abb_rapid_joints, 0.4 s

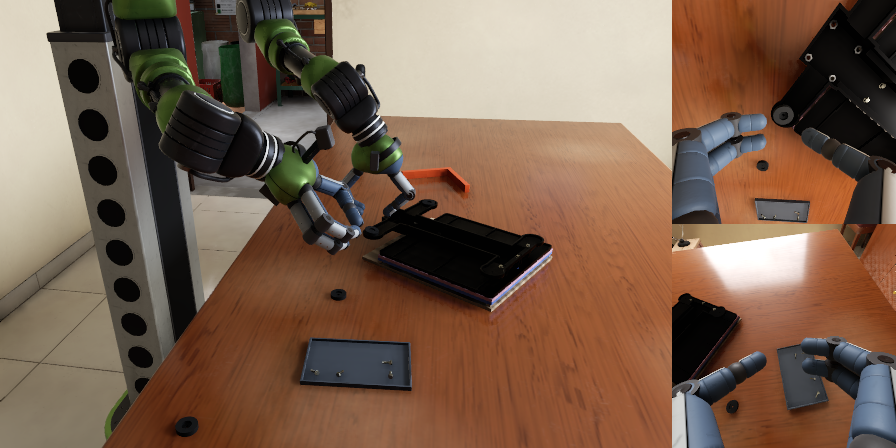R joints 54 -8 96 59 -97 21, 442 -421 190, 76 -3 -65, -4 -100 1, 34, tips 0 -26 130, 12 25 131, -12 25 131. L joints -51 13 68 -33 -59 -117, 425 -130 86, -5 0 -100, 100 0 -5, 34, tips 0 26 130, 12 -25 131, -12 -25 131. Torso joints 783. Base. Camera 546 -1067 511, -18 89 -42, 98 19 -2
T_ROB_R: MoveAbsJ [54.4,-8.2,95.8,59.4,-97.3,21.4], vmax, fine, tool0;
T_ROB_R: g_MoveTo 33.8;
T_ROB_R: Set_thumb [0.0,-26.0,129.7];
T_ROB_R: Set_index [11.5,24.7,130.8];
T_ROB_R: Set_middle [-11.5,25.0,130.8];
T_ROB_L: MoveAbsJ [-51.0,12.7,67.5,-33.2,-59.0,-116.7], vmax, fine, tool0;
T_ROB_L: g_MoveTo 33.9;
T_ROB_L: Set_thumb [0.0,26.0,129.5];
T_ROB_L: Set_index [11.5,-25.2,131.1];
T_ROB_L: Set_middle [-11.5,-24.8,130.7];
Set_torso [783.4];
Set_base [0.0,0.0,0.0];

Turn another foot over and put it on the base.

T_ROB_R: g_MoveTo 33.9;
T_ROB_R: Set_thumb [0.0,-26.1,129.6];
T_ROB_R: Set_index [11.5,24.6,130.7];
T_ROB_R: Set_middle [-11.5,25.4,130.7];
T_ROB_L: MoveAbsJ [-50.9,12.4,68.9,-32.8,-60.0,-117.5], vmax, fine, tool0;
T_ROB_L: g_MoveTo 33.5;
T_ROB_L: Set_thumb [0.0,25.9,129.7];
T_ROB_L: Set_index [11.5,-25.3,131.0];
T_ROB_L: Set_middle [-11.5,-24.9,130.7];
